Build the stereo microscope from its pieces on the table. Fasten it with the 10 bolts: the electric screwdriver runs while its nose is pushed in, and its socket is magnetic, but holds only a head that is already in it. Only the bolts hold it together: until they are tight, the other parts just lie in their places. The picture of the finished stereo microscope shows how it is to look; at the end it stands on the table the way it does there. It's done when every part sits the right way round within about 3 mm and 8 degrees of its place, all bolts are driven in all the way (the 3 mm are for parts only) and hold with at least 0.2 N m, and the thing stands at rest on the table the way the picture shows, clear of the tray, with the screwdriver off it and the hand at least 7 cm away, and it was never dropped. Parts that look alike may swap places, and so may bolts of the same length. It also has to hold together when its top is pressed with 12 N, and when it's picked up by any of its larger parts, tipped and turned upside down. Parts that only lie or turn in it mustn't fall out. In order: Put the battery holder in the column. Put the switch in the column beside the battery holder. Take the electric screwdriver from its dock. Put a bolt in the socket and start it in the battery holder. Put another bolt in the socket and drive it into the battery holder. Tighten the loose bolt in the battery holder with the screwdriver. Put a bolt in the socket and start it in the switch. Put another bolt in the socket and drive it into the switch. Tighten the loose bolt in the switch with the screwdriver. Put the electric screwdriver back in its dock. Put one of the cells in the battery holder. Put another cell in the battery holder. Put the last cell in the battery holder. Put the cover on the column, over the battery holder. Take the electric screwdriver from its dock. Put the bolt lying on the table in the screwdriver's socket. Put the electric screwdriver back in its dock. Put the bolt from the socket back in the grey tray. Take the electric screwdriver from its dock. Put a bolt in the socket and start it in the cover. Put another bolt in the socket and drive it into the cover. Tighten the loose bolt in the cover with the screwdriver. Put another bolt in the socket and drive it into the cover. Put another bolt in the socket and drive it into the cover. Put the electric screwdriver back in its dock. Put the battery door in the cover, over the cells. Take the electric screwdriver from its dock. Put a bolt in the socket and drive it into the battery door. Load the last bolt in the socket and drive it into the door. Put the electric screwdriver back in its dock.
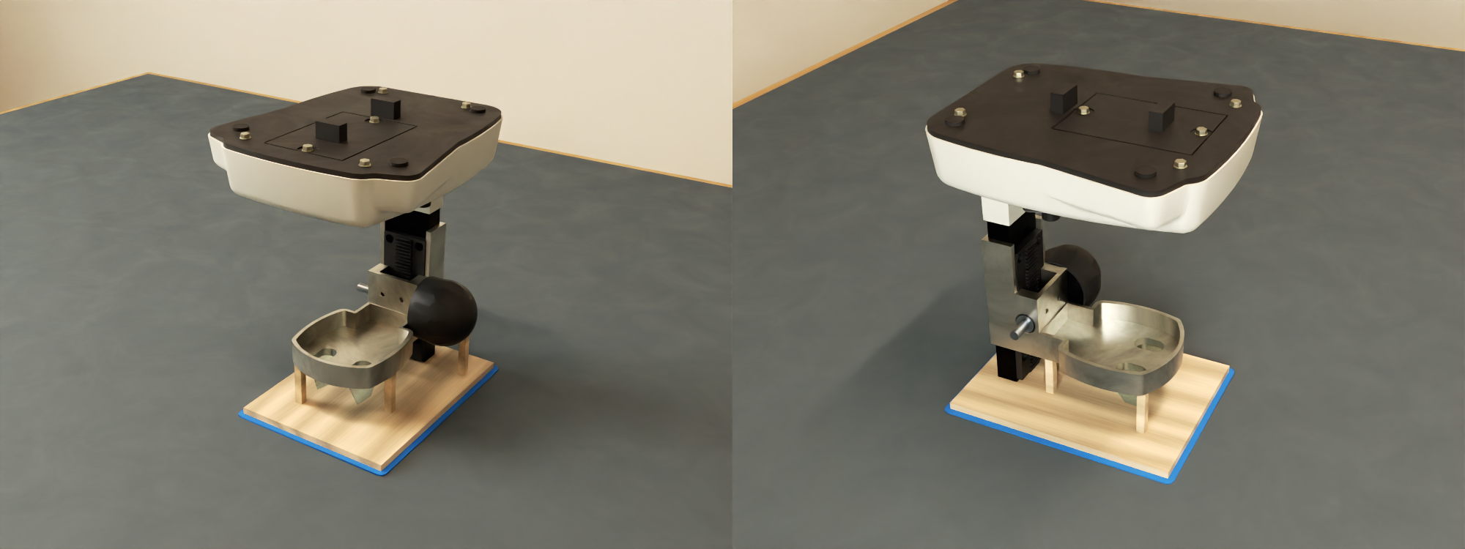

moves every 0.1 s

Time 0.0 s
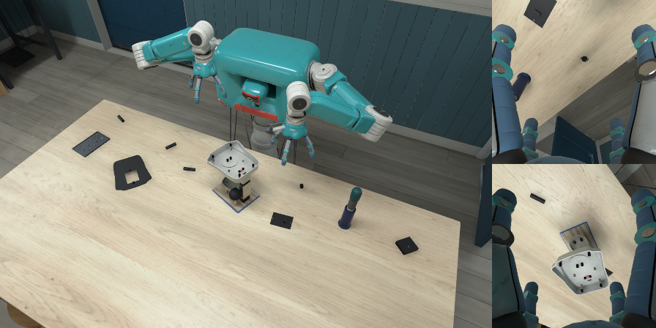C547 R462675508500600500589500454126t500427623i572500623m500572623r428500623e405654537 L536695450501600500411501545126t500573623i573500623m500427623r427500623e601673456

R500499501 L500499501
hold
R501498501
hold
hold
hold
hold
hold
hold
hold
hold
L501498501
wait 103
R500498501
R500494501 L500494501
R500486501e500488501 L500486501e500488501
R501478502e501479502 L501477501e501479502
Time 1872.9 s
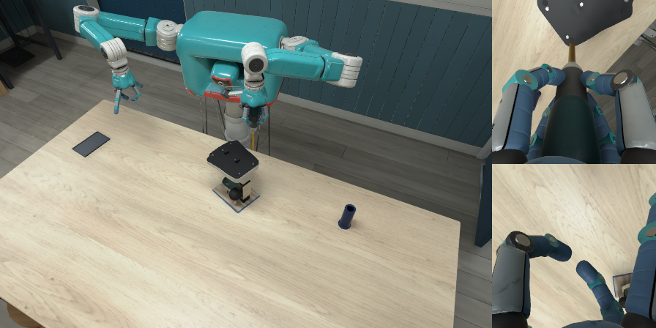C547 R382693520500600500595500470012t500487611i590500614m500513611r404500608e340639579 L503668456500600499421500561022t500517622i520500622m500482622r485500622e572633472

L513501494
L525505489
L537509486501500500500
L546512484501500499500
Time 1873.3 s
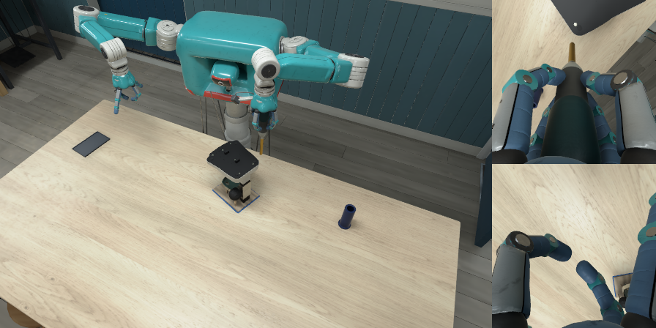C547 R382693520500600500595500470012t500487611i590500614m500513611r404500608e340639579 L513671452500600500421500561022t500517622i520500622m500482622r485500622e580636474

L550514481
L550515480
L549515480e529505518
L548516480501500499500
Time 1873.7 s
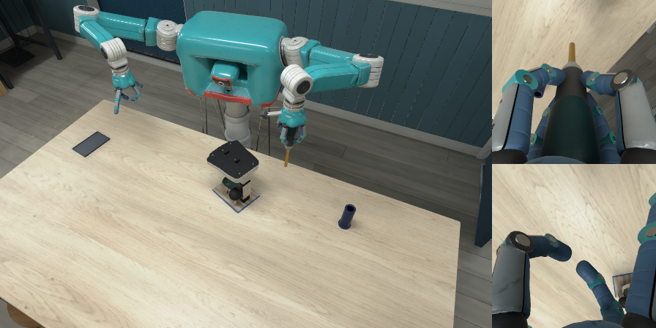C547 R382693520500600500595500470012t500487611i590500614m500513611r404500608e340639579 L535678443501600501421500561022t500517622i520500622m500482622r485500622e594640482

L548516480
L548516479
L549515479
L549515479500500499500
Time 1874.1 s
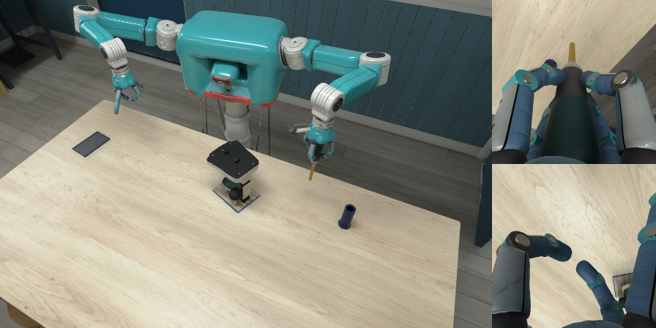C547 R382693520500600500595500470012t500487611i590500614m500513611r404500608e340639579 L556686434501600502421500561022t500517622i520500622m500482622r485500622e602642488

L550515478r530500478
L549514479
L549511480
L544511482501500499500
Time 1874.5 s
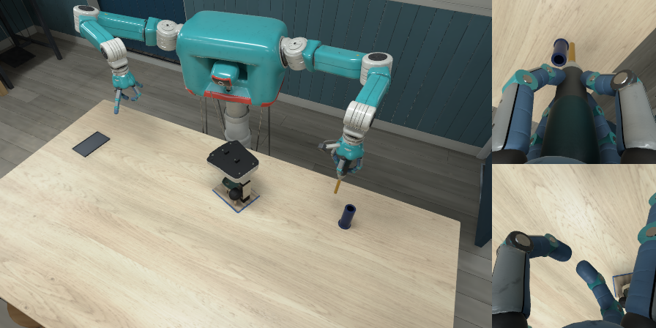C547 R382693520500600500595500470012t500487611i590500614m500513611r404500608e340639579 L577693425502600502421500561022t500517622i520500623m500482622r485500622e605645490

L537515484
L525516489
L513512495e499502499
L505507499
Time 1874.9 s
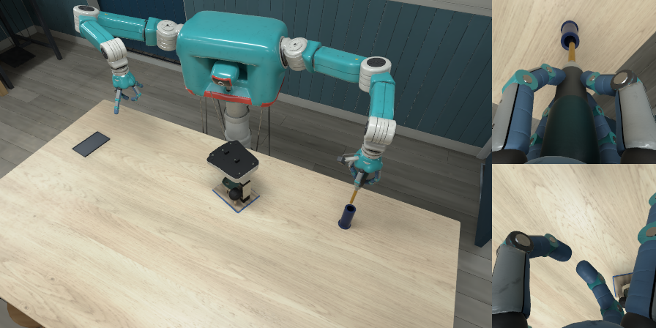C547 R382693520500600500595500470012t500487611i590500614m500513611r404500608e340639579 L589701420503600504421500561022t500517622i520500623m500482622r485500622e604648488

L501500500
hold
hold
hold
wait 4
